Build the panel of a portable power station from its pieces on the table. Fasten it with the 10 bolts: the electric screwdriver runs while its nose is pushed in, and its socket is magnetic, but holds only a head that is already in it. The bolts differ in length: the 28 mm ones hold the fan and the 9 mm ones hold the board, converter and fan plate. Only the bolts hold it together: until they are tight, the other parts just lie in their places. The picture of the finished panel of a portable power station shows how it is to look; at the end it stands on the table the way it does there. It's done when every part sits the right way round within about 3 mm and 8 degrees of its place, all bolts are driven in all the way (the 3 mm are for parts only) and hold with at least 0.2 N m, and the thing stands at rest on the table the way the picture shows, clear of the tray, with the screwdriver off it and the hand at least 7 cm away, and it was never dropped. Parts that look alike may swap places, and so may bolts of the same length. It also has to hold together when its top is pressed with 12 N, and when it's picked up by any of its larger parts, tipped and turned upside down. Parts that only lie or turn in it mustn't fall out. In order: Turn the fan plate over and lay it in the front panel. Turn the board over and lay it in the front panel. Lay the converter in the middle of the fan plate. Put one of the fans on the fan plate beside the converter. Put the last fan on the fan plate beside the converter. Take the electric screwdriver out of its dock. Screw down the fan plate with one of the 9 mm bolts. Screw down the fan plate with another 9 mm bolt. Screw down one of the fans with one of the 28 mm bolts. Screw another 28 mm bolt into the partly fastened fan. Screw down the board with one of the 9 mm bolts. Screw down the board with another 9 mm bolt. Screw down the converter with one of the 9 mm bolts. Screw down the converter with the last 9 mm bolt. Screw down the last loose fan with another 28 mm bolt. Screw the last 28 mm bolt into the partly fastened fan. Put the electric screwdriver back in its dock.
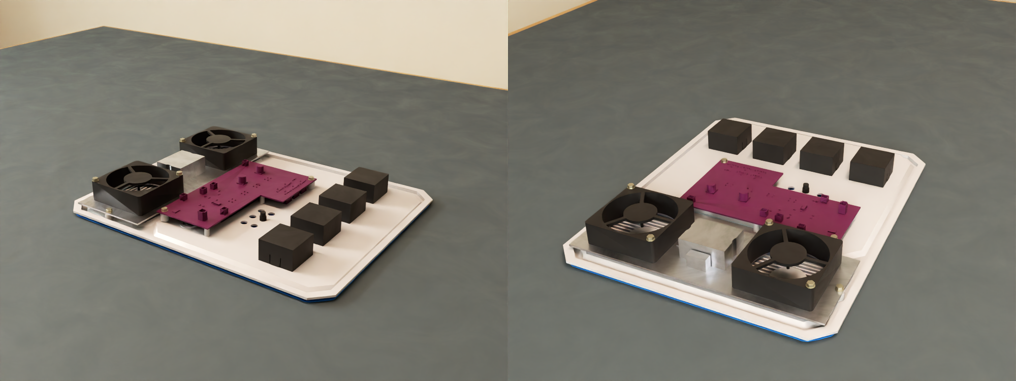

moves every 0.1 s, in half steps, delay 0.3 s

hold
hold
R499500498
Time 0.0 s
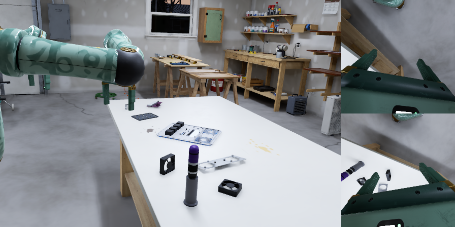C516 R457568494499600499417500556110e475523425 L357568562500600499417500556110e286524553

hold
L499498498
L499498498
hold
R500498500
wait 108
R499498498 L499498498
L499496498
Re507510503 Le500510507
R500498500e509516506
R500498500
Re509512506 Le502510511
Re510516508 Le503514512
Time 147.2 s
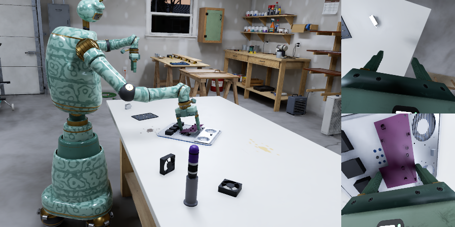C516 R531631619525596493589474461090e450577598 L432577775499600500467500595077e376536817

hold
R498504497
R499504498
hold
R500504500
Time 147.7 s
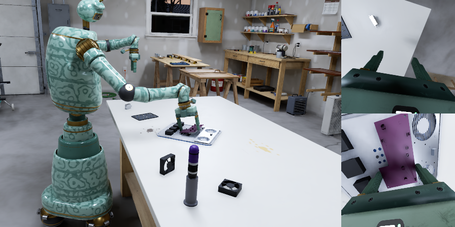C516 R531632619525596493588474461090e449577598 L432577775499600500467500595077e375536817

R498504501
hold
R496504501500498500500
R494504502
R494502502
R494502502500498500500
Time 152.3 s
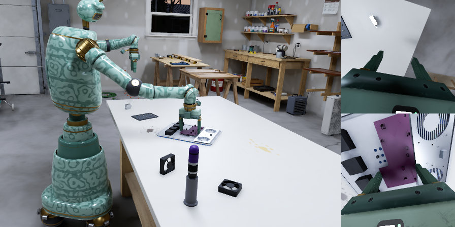C516 R531634619507600501592494461090e457572606 L432577775499600500467500595077e376536817

hold
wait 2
R498510501498500501500
hold
hold
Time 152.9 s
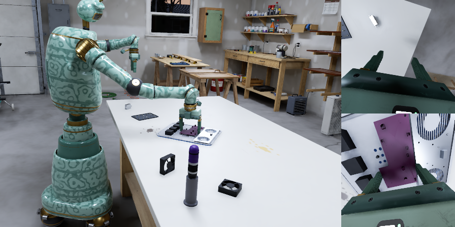C516 R531634619506600502592495460090e457572607 L432577775499600500467500595077e375536817

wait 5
R497506499
R497504499
R498500501
R498498501
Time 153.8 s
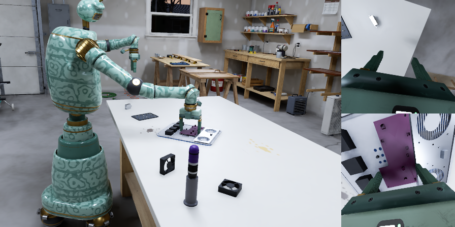C516 R531634619505600502592496460090e458572608 L432577775499600500467500595077e376536817

R498492501
R498488501
R498484501
R498484501
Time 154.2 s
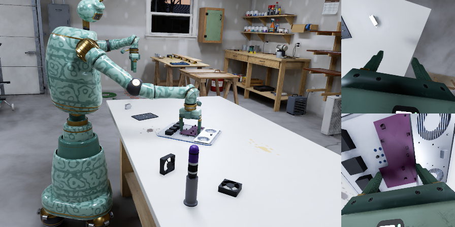C516 R531634619505600501592495460090e457572607 L433577775499600500467500595077e376536817

hold
hold
hold
hold
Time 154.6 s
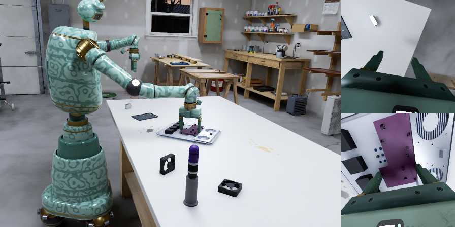C516 R531632619506600501592495460090e457572606 L432577775499600500467500595077e376536817

Re498508511
hold
hold
hold
hold
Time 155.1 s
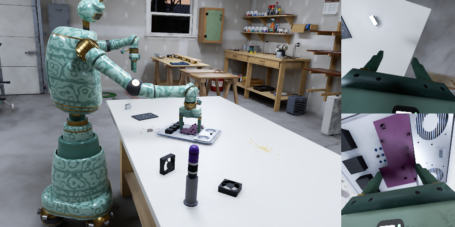C516 R531632619506600501592495460090e457573607 L433577775499600500467500595077e375536817

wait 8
R500496500499500498500
R498494501497500495500
R498490501492500488500
R498486501489500483500
R499484503488500482500
